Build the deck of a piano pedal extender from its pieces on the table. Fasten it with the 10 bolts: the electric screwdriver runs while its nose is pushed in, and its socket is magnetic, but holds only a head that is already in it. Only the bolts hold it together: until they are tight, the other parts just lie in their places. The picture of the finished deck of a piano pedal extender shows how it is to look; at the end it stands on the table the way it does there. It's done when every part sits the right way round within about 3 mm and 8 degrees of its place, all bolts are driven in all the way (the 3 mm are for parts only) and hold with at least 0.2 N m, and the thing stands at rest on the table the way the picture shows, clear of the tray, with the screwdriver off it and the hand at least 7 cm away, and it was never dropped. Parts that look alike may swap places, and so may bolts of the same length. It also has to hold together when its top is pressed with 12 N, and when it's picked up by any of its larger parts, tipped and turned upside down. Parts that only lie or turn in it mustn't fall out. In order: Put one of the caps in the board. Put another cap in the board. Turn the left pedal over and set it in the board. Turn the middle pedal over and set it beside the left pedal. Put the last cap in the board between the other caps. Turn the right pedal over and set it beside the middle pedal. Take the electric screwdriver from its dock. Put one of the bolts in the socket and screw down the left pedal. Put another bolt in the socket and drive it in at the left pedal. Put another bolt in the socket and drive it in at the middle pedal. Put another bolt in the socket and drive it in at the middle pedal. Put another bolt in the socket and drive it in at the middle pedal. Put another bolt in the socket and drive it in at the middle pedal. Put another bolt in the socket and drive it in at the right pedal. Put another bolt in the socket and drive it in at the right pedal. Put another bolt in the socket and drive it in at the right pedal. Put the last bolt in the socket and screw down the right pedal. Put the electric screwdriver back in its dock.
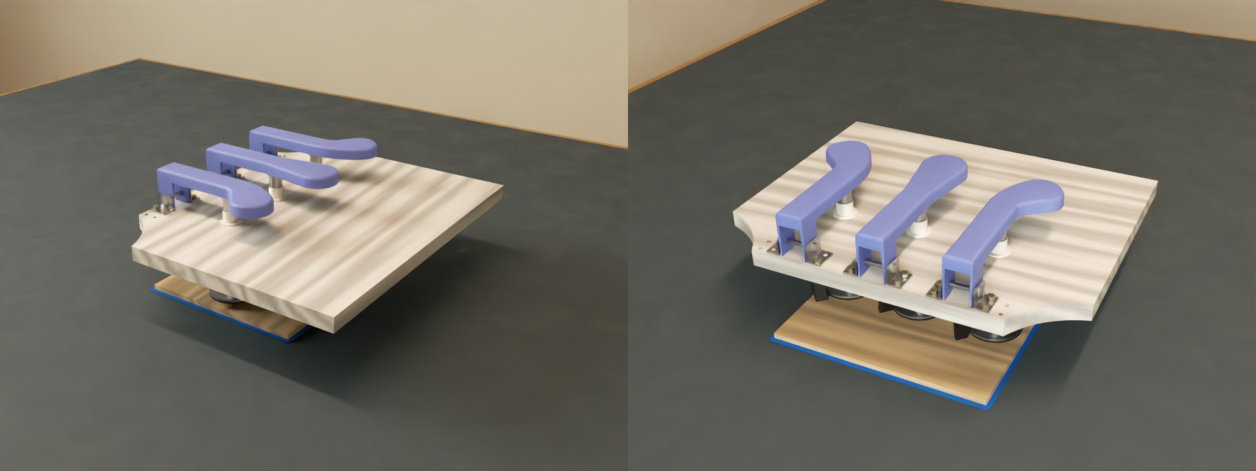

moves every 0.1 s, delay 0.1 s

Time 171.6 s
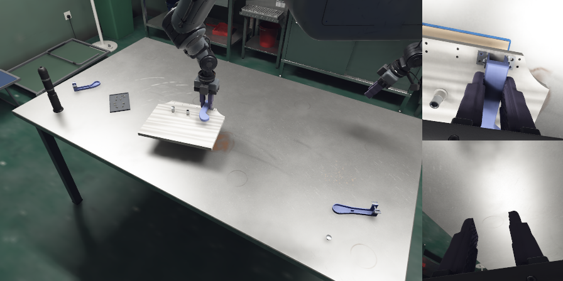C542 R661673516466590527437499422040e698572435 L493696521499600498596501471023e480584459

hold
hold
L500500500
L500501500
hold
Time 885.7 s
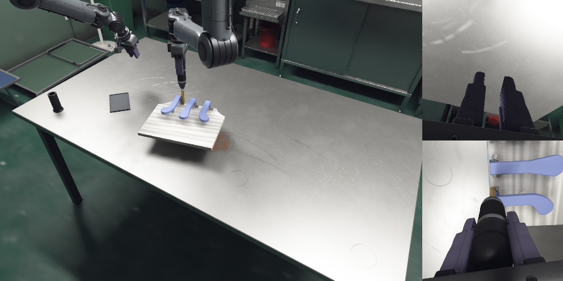C542 R467661536498600500484500401036e503596452 L406680602517590539408500539021e338584531

R500502500
R500503500
R500504500
R501505501
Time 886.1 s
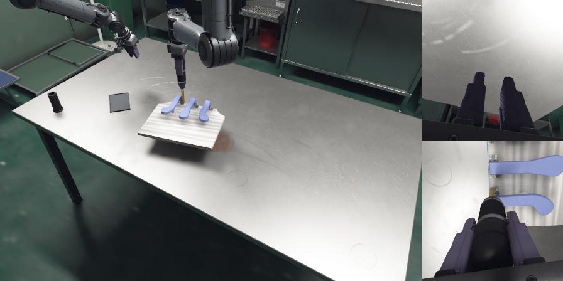C542 R467662536497600500484500401036e502596452 L406680602517590539408500540021e338584531

hold
R500504500
hold
hold
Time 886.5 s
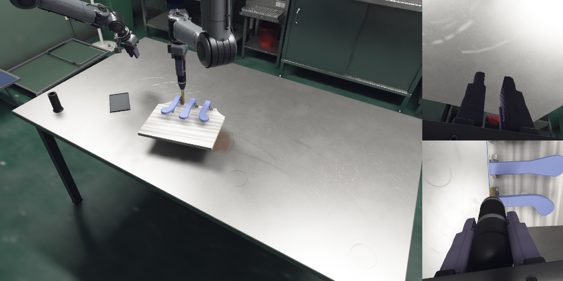C542 R467662536497600500484499401036e502597452 L406680602517590539408500539021e338584531

hold
R501504501
hold
R501504500
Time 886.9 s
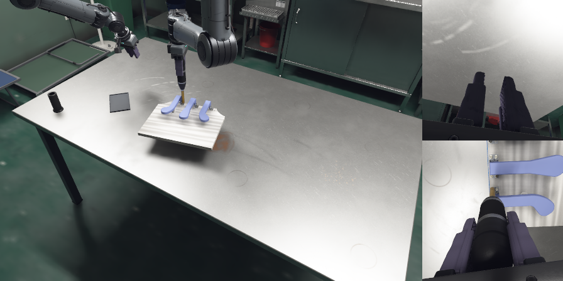C542 R467662536498600499484499401036e502597453 L406680602517590539408500539021e338584531

hold
R500504500
hold
R501504500
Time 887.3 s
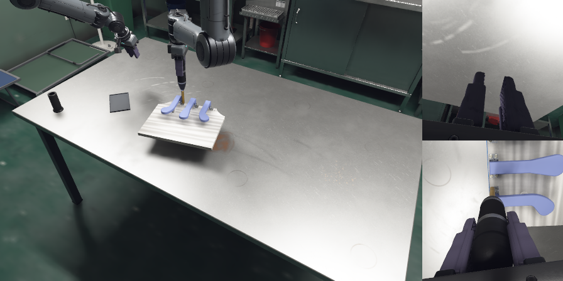C542 R466663536497600500484499401036e502597452 L406680602517590539408500539021e338584531

hold
hold
hold
hold
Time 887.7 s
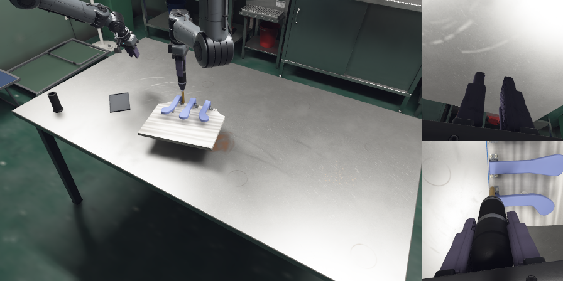C542 R466663536497600500484499401036e501597452 L406680602517590539408500539021e338584531

hold
hold
hold
hold
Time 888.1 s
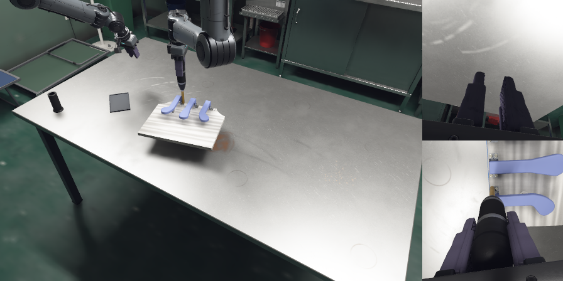C542 R466663536497600500484500401036e502597452 L406680602517590539408500539021e338584531

hold
hold
hold
R501501500
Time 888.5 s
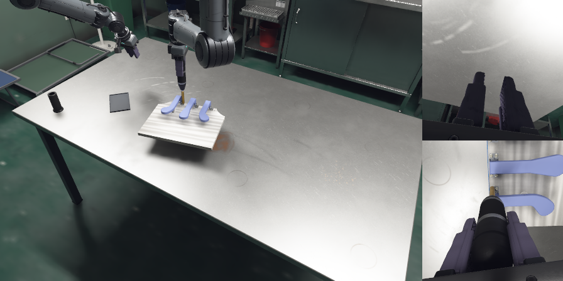C542 R466663536497600500484500401036e501596452 L406680602517590539408500540021e338584531

R502499500
R501499500
R501499500
hold
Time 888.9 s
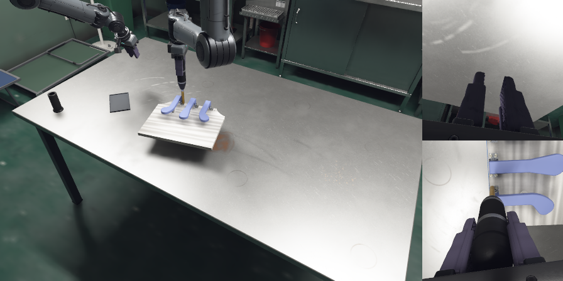C542 R466662536497600500484500401036e502596452 L406680602517590539408500540021e338584531

hold
hold
R501500501
hold
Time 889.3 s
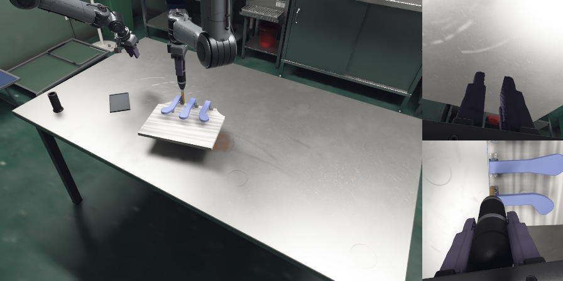C542 R467662536496600500484500401036e501596451 L406680602517590539408500540021e338584531

hold
hold
hold
hold
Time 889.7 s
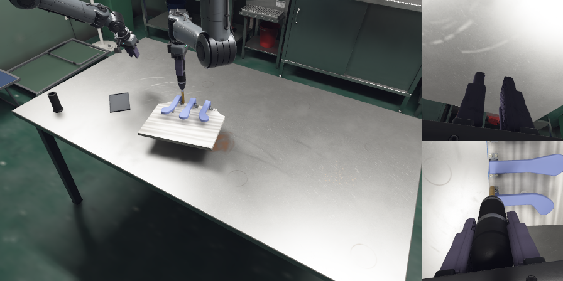C542 R467662536497600500484500401036e502596452 L406680602517590539408500540021e338584531

hold
hold
hold
hold
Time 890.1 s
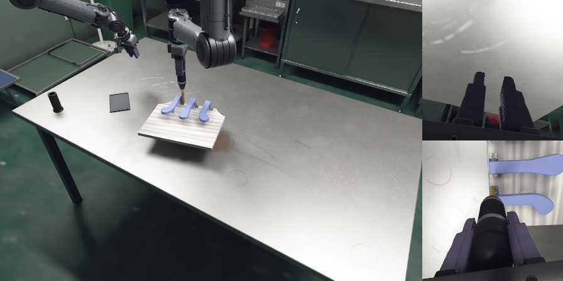C542 R467662536496600500484500401036e502596452 L406680602517590539408500540021e338584531

hold
hold
hold
hold
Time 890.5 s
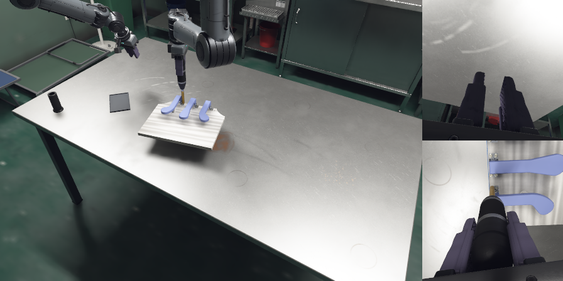C542 R467662536496600500484500401036e502596452 L406680602517590539408500540021e338584531

hold
hold
hold
hold
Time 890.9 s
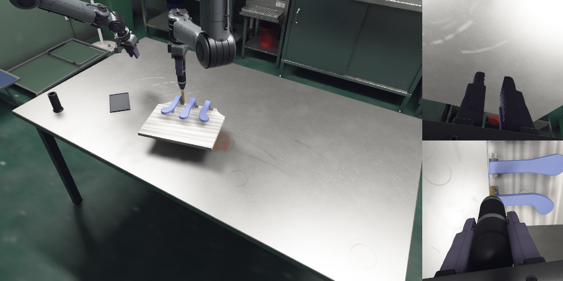C542 R467662536497600500484500401036e501596452 L406680602517590539408500540021e338584531

hold
hold
hold
hold
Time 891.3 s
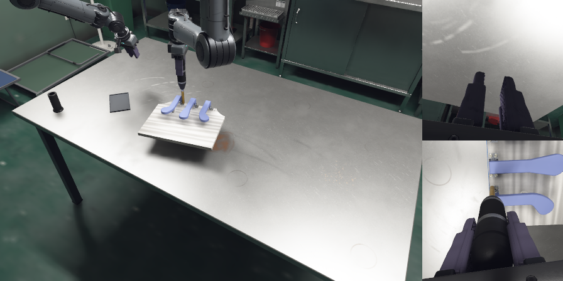C542 R466662536497600500484500401036e502596452 L406680602517590539408500540021e338584531

hold
hold
hold
hold
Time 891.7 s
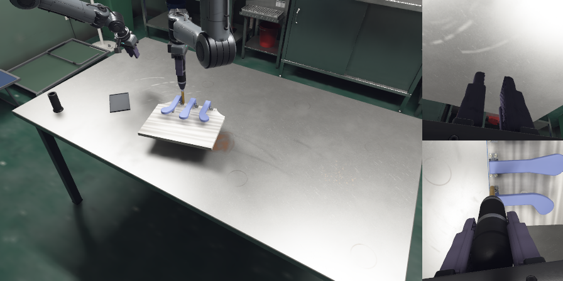C542 R466662536497600500484500401036e502596452 L406680602517590539408500540021e338584531

hold
hold
hold
hold
hold
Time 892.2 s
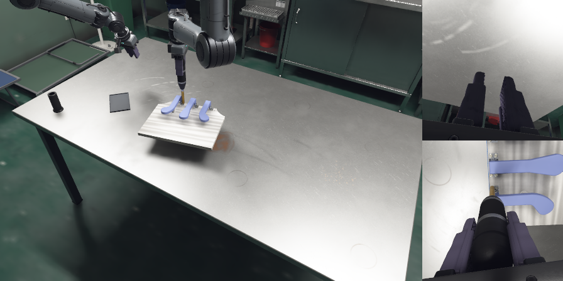C542 R467662536497600500484500401036e502596452 L406680602517590539408500540021e338584531

R501499501
R501497500
R501496501
R501495501
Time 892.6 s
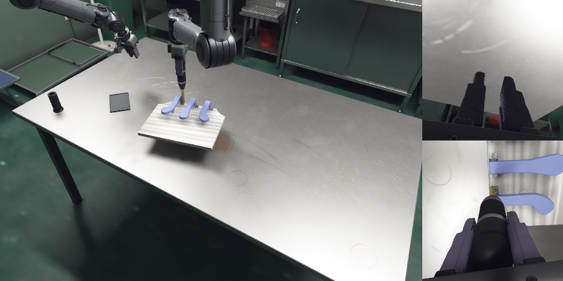C542 R467662535497600501484500401036e502596451 L405680602517590539408500540021e338584531

R501494501
hold
hold
hold
